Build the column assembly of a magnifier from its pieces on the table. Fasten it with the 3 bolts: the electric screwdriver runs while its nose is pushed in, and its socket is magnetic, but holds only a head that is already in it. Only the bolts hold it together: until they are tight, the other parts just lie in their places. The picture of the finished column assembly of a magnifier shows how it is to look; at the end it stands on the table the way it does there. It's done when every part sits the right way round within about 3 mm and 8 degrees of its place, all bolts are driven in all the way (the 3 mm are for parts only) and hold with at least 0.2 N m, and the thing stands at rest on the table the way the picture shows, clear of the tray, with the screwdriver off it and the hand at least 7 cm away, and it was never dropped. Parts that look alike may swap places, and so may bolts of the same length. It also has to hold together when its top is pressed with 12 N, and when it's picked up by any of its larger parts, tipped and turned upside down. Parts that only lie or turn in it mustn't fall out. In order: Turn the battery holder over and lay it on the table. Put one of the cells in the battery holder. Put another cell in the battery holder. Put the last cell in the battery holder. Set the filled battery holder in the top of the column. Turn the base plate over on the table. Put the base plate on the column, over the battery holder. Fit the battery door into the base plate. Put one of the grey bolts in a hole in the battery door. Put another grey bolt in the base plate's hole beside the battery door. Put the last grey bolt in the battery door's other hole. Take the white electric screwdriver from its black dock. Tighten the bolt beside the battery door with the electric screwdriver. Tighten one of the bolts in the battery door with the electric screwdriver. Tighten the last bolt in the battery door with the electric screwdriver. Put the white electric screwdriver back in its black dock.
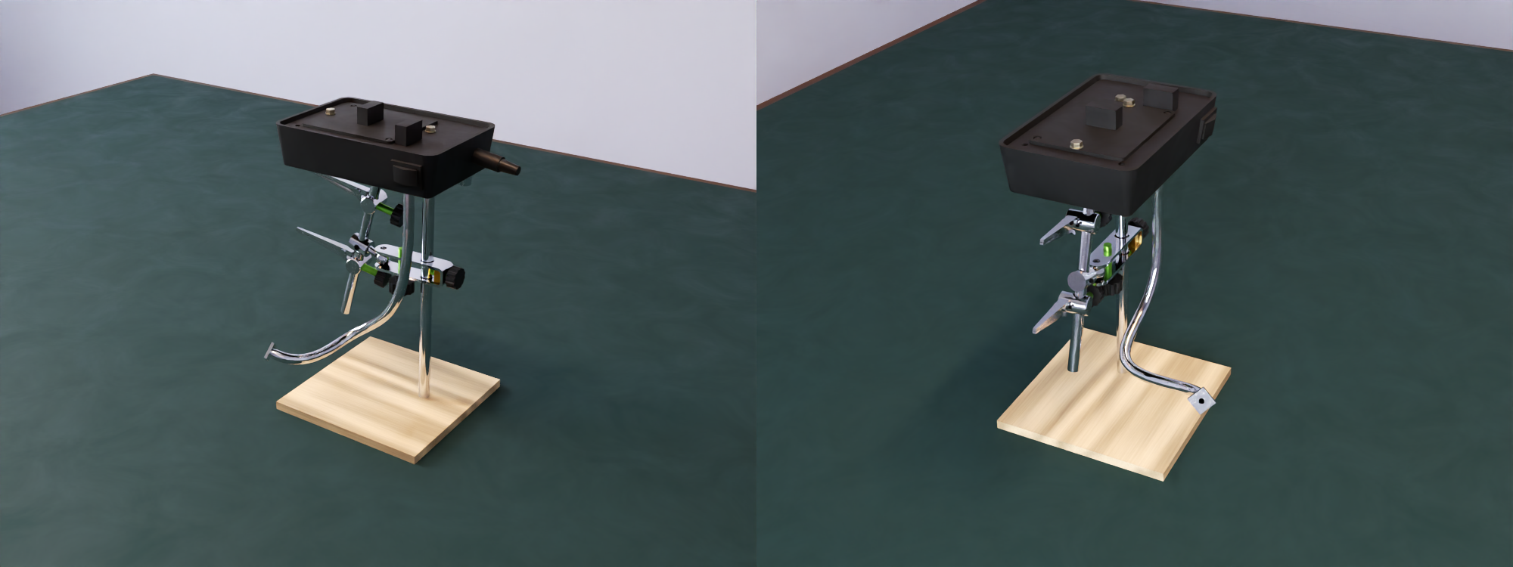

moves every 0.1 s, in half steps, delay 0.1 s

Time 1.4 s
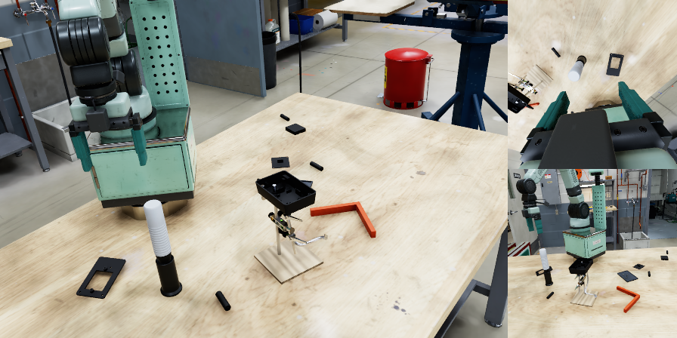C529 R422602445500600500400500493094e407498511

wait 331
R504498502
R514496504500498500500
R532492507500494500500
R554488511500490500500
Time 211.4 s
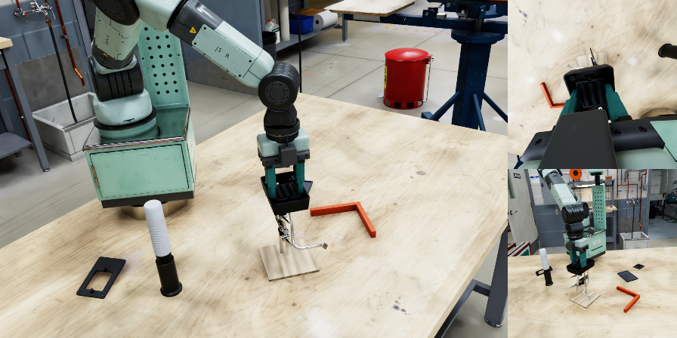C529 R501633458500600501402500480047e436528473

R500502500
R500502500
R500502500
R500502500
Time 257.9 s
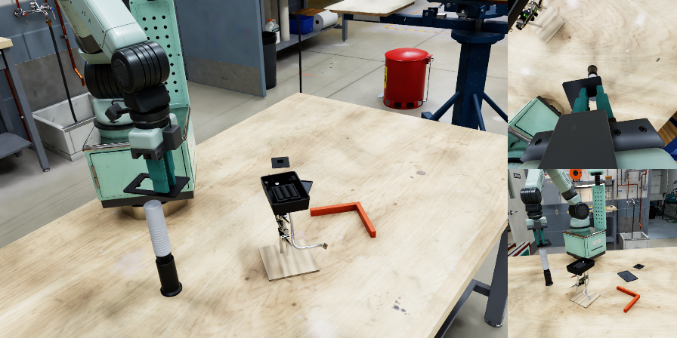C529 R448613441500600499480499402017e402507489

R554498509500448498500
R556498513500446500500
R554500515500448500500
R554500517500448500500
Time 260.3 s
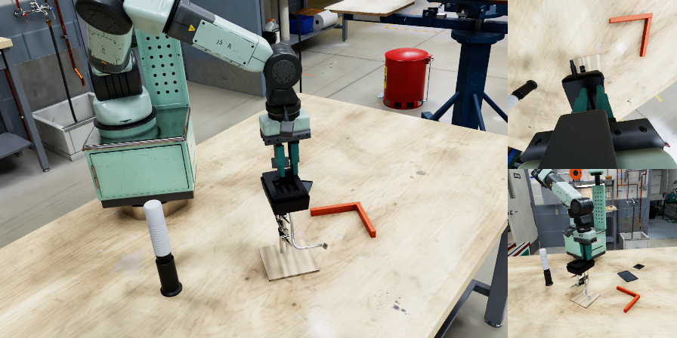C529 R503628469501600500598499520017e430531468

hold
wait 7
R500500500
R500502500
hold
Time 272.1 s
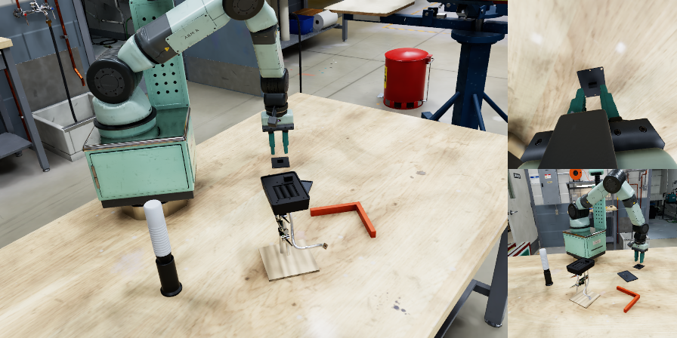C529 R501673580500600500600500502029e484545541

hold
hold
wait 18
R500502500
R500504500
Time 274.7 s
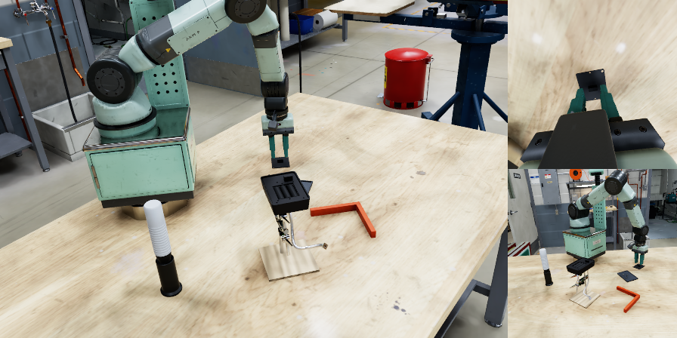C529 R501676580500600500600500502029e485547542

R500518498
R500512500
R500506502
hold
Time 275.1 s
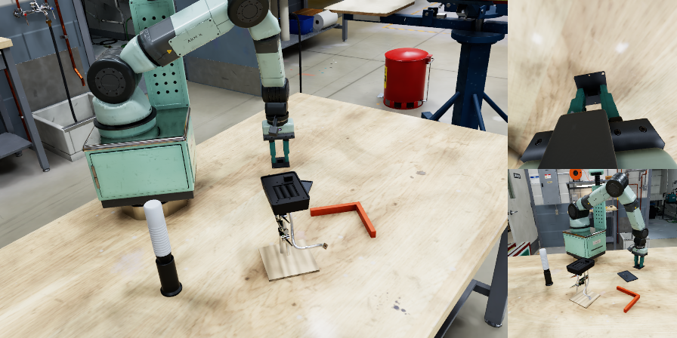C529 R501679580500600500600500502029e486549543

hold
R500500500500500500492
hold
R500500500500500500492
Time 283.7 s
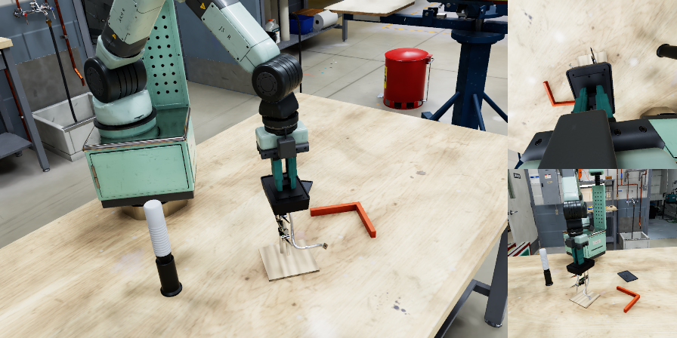C529 R501629458501600500402501480017e448519493

R500502500
R500502500
R500504500
hold
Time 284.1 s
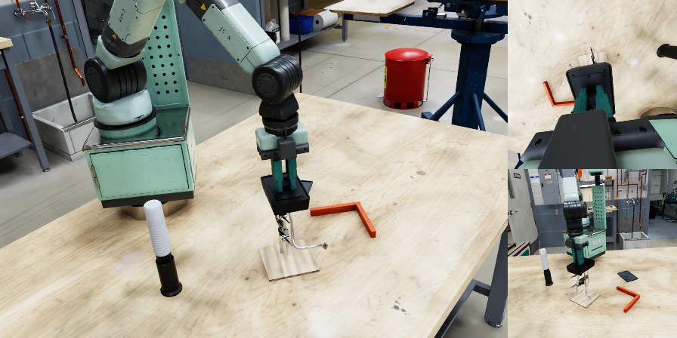C529 R501630458501600500402501480017e448519493

R500502500
R500502500
R500504500
hold
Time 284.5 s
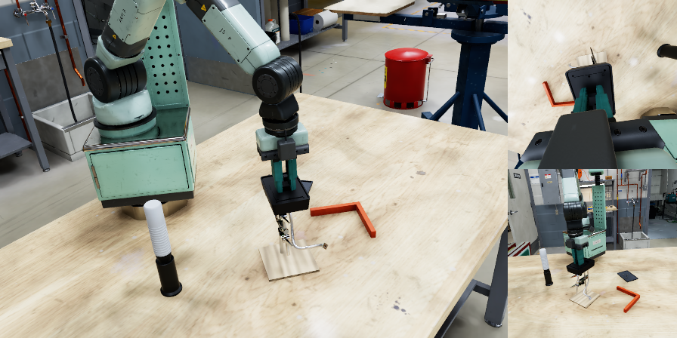C529 R501630458501600500402501480017e448519493

hold
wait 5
R500502500500500500514
R500502500500500500510
hold
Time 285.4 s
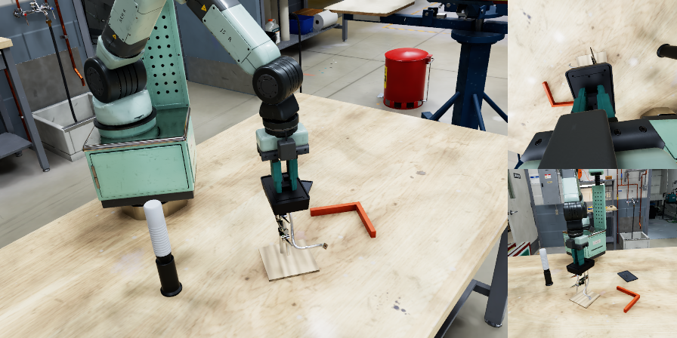C529 R501630458500600500402500480031e448519493

hold
R500500500
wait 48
R500498500
R500494500
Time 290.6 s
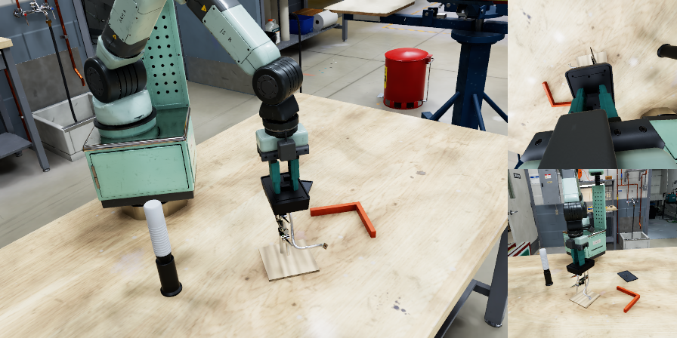C529 R501630458501600500402501480027e448519493

R500486500
R500476500
R500470502
R500466510
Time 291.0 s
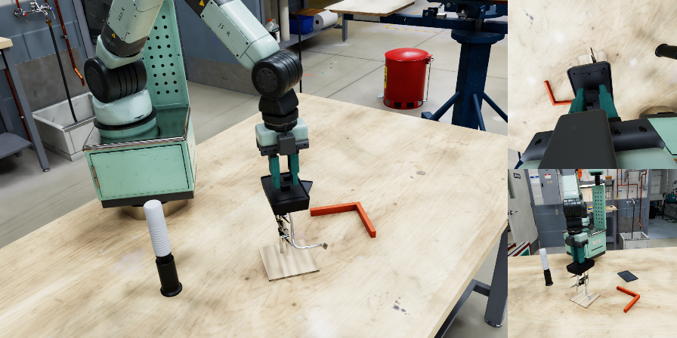C529 R501625459501600500402501480027e447517494

R500468526500500500503
R499476548
R499486568500502500505
R500498586
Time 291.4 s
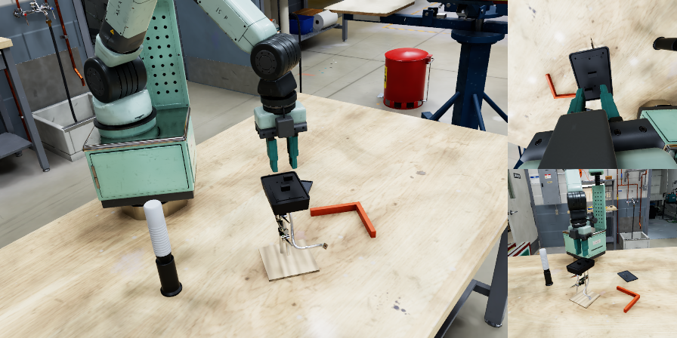C529 R501620468501600500402501481032e444512501

R500508598500502500503
R498520596
R498530590
R500544590502502500500
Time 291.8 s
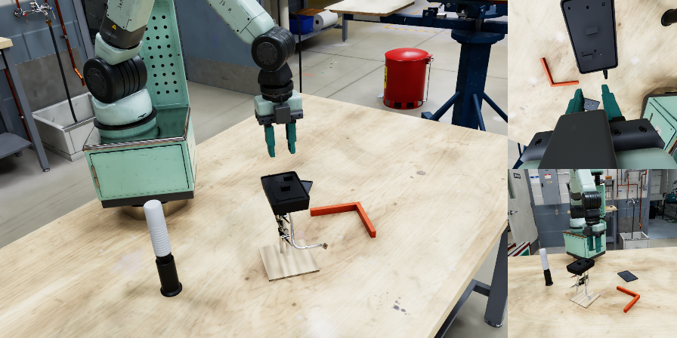C529 R501624488501600500402501482035e445509510

R499554584500502500503
R497558580500502502500
R497558580
R499560582
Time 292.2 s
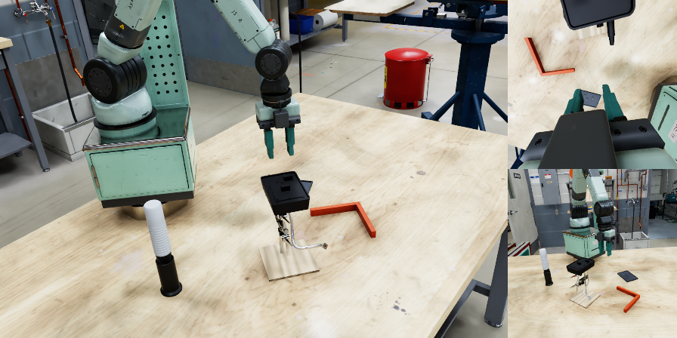C529 R501636506500600500401500483038e453512516

R499560580500502500500
R499562580
R499562580
R499564578500502500500
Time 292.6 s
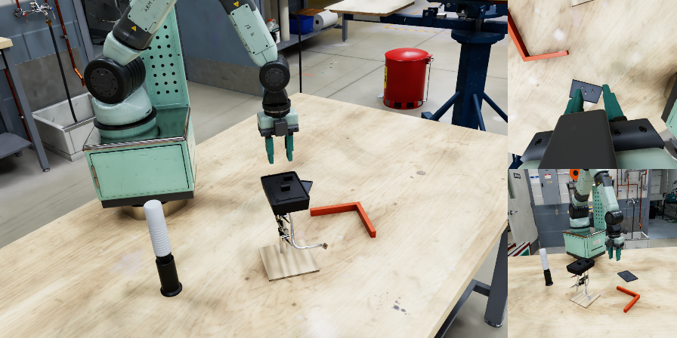C529 R500650524500600500401500484038e463518525

R499566572
R497568568
R497566560
R499558548502502498500
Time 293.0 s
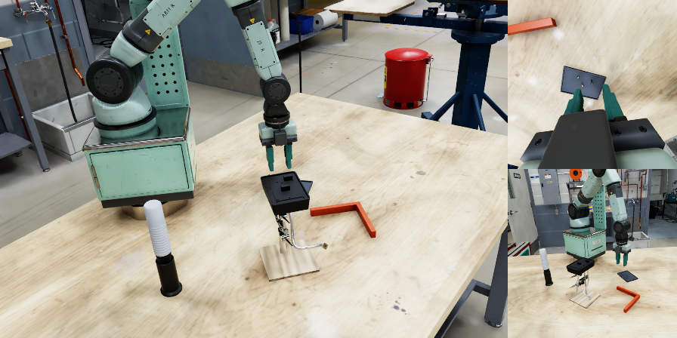C529 R500664538500600500401499485038e473528536

R499550532
R500538514500500500500
R500528504
R500518502
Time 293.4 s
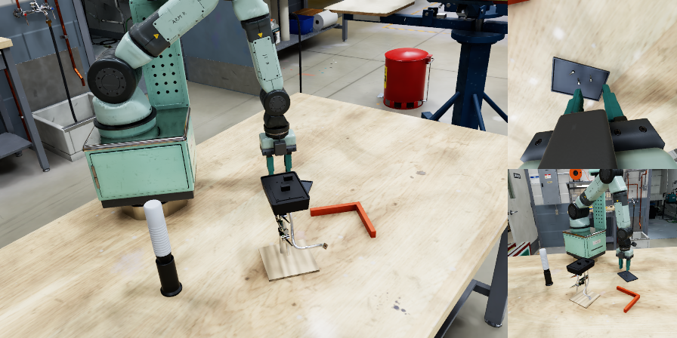C529 R500673543500600500401500486038e479536540

R500508502
R500504500
hold
hold
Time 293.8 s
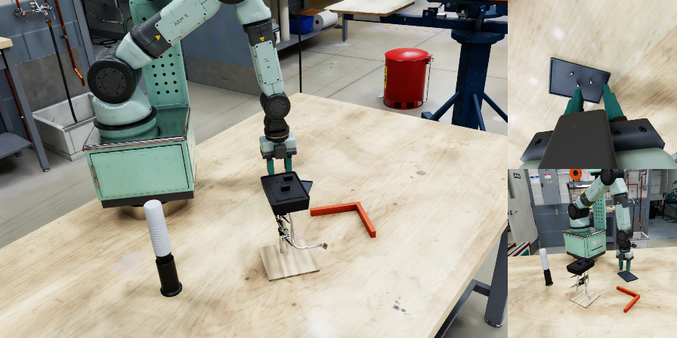C529 R500674543500600500401500486038e479537540

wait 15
R500500500500500500494
hold
R500502500
R500506500500502500494
R502510500
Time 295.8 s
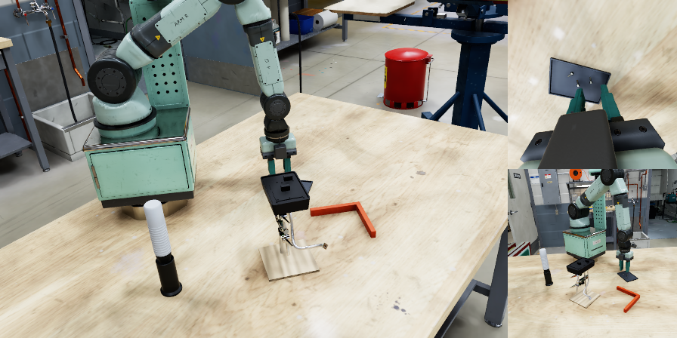C529 R500675543500600500401500486027e480537541

R502510498500502500494
R500510498500504500500
R500510500500504500494
R500512500
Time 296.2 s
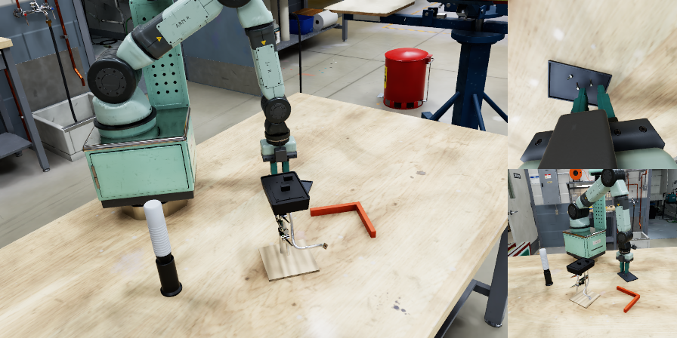C529 R500677543500600500401500488015e481539541

R500512500
R500514500
R500512500
hold
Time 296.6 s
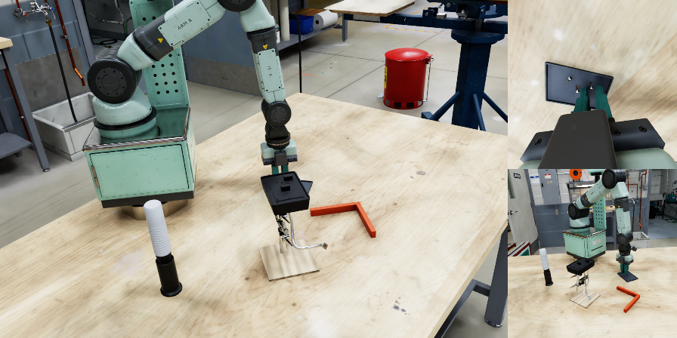C529 R500680543500600500401500489015e482542541

R502502500
R502500500500500500495
R500500500
R500500500500500500495
R500500500500500500497
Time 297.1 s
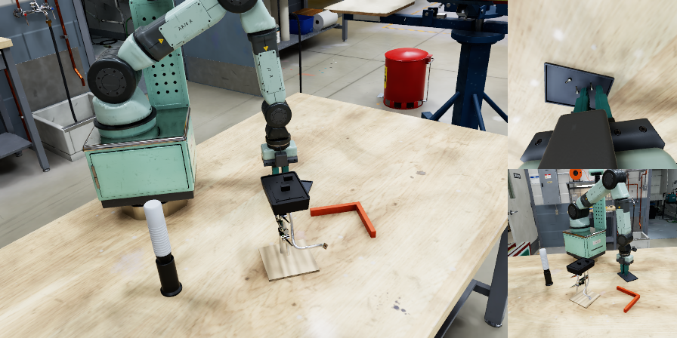C529 R500680543500600500401500489010e482542541

hold
R500500500500500500497
hold
hold
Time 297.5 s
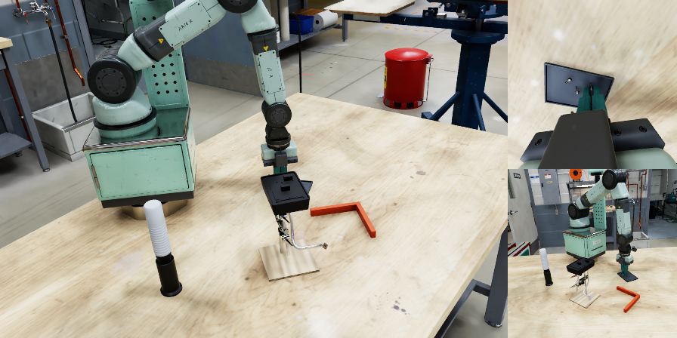C529 R500680543500600500401500489006e482542541

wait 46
R500498500
R500494500
R500490500
R500482500502502500500
R502470496504504500500
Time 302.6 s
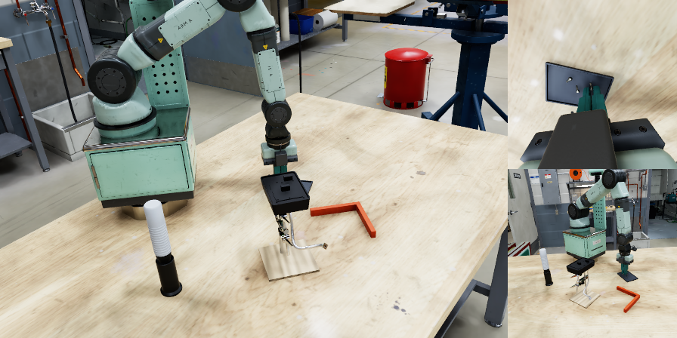C529 R500679543500600500401500489006e481540540

R506456486508506500500
R510446474514510500500
R513438462524516502500
R517430452530520501500
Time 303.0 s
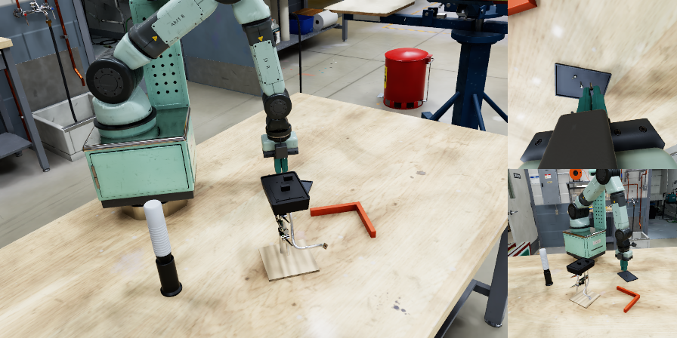C529 R502669539500600508400501495006e475532524

R519426446534522499500
R517426444536522497500e421484355
R515428440536524495500
R513428438534524493500
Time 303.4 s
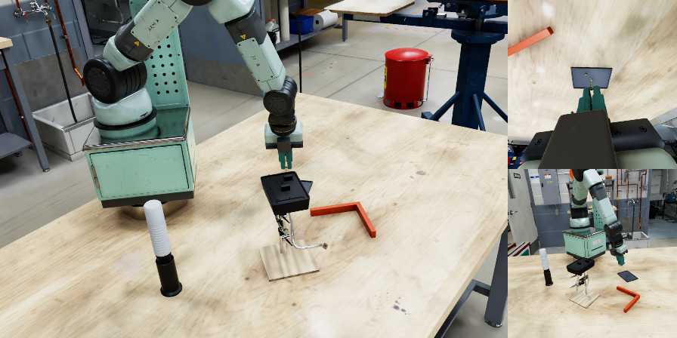C529 R505652527505594533401501512006e459527494

R511428438534522491500
R509428436534524491500
R507430432536524489500
R503436430536524487500e409522424
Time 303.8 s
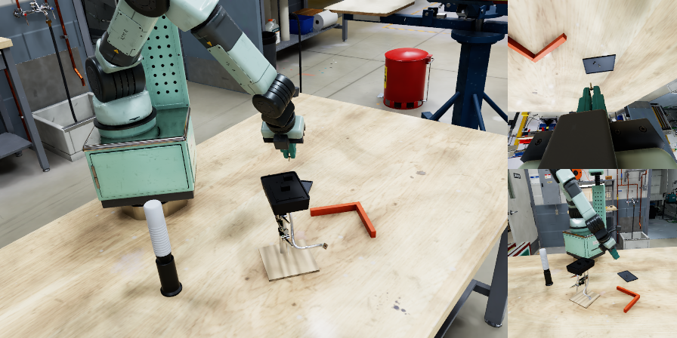C529 R508637513518583552405502530006e440528476

R501442422536526483500
R499448418538528481500
R494452414538528479500
R492458414536528477500
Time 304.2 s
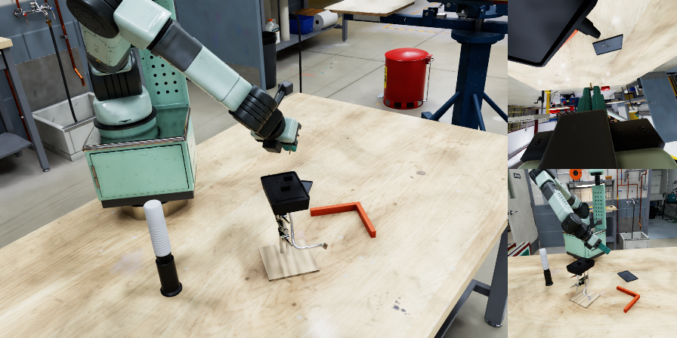C529 R507624496539563567413503549006e420535461

R488464414534528475500
R482474414534528475500
R479490420530526475500
R479506430526524478500e425584463
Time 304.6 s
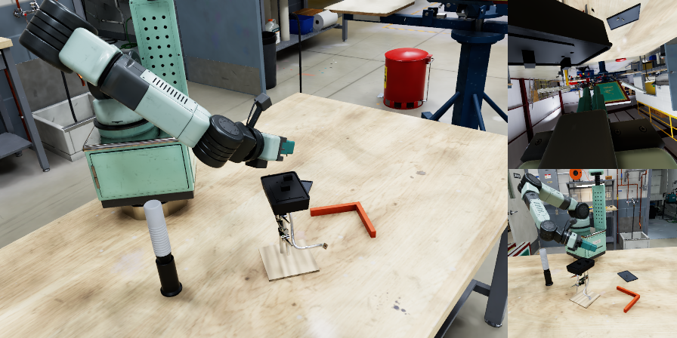C529 R504617477562538569425503566006e402548452

R483522446520518482500
R487530464512512488500
R494530482506506494500
R498524494
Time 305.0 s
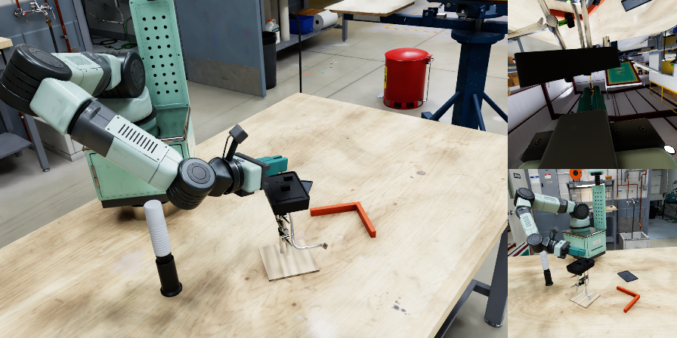C529 R501622467574522564434503575006e394562447

R500518500
R502510500
hold
hold
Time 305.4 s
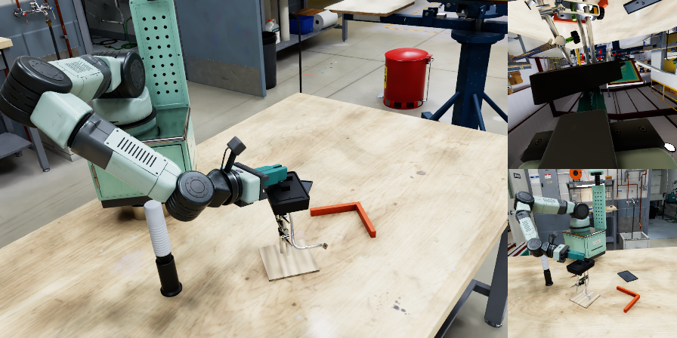C529 R501625467574521564434503575006e394564447

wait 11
R500502500
hold
R500502500
R500502500
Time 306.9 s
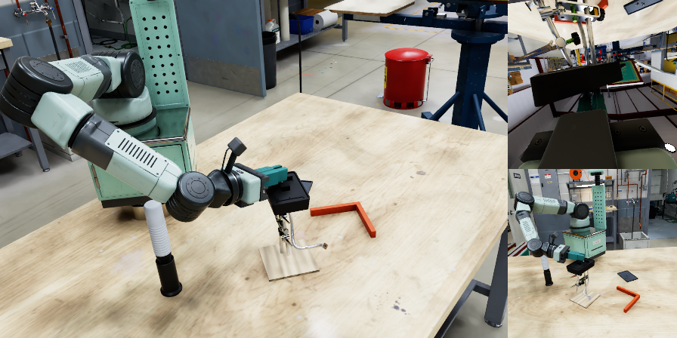C529 R501625467574521564434503575006e394564447

hold
R500502500
R500502500
R500504500
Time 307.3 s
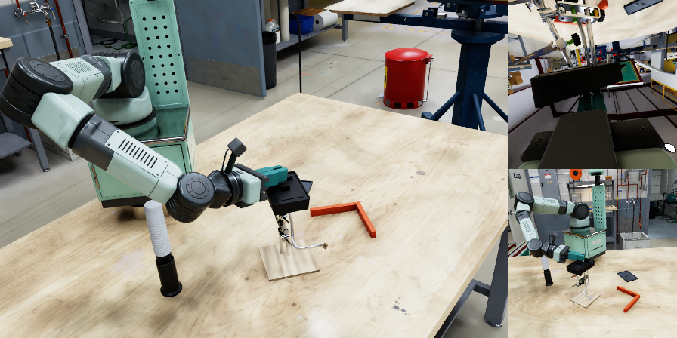C529 R501625467574521564434503575006e394565447

hold
hold
R500502500
hold
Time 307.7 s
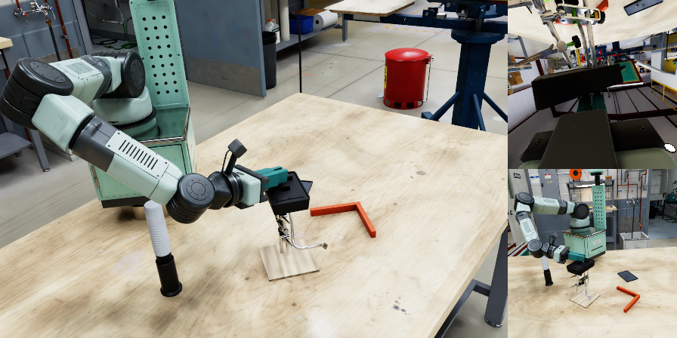C529 R501626467574521564434503575006e394565447

hold
R500502500
hold
hold
hold
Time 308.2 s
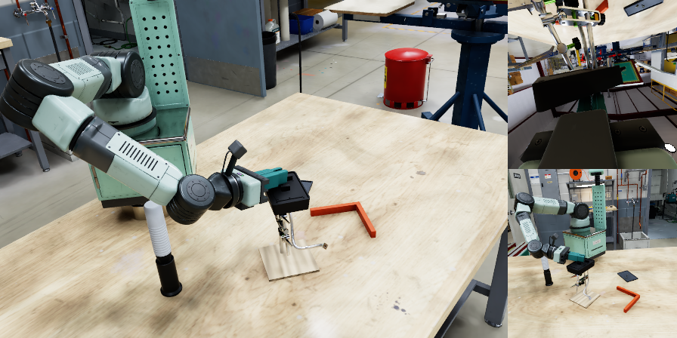C529 R501627467574521564434503575006e394565446

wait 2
Re532462507
hold
R500498500500500500505
hold
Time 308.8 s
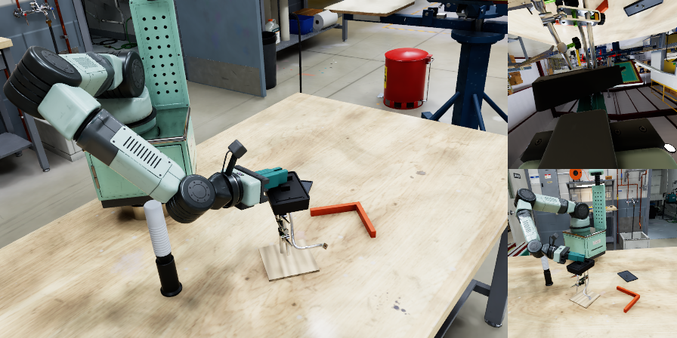C529 R501626467574521564434503575006e399561447

hold
hold
hold
hold
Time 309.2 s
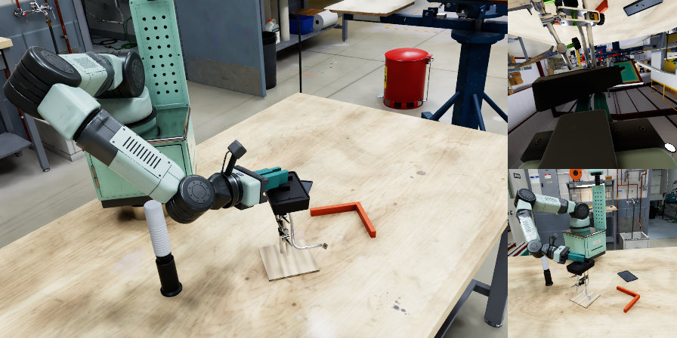C529 R501626467574521564434503575011e398561447

hold
hold
hold
hold
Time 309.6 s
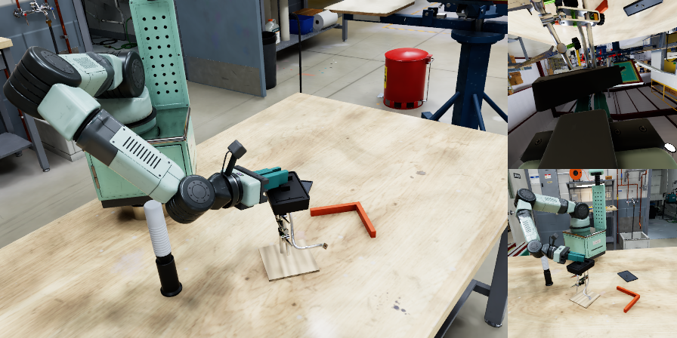C529 R501626467574521564434503575011e398561447

hold
hold
hold
hold
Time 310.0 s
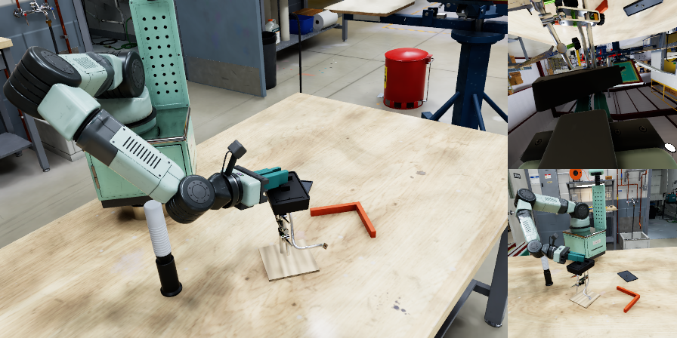C529 R501626467574521564434503575011e398561447

hold
hold
hold
hold
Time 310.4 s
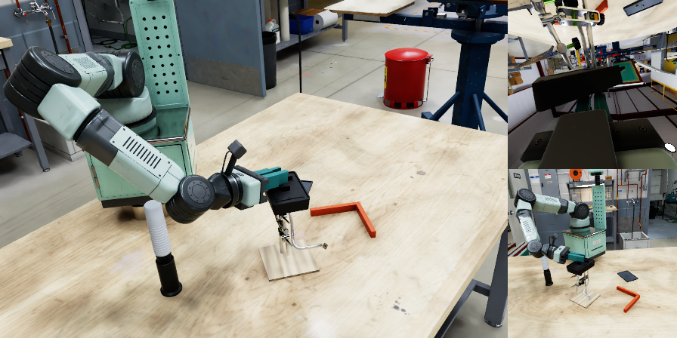C529 R501626467574521564434503575011e398561447

hold
hold
hold
hold
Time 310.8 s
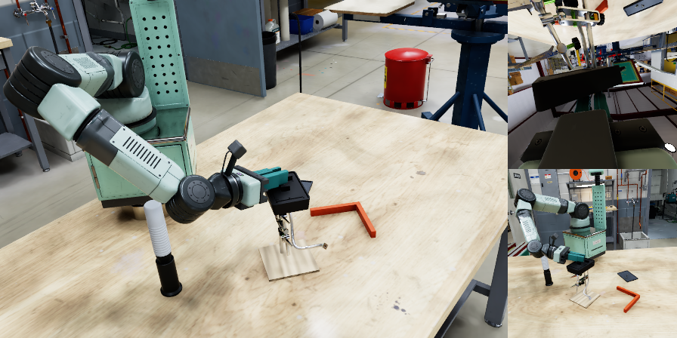C529 R501626467574521564434503575011e398561447

hold
hold
hold
hold
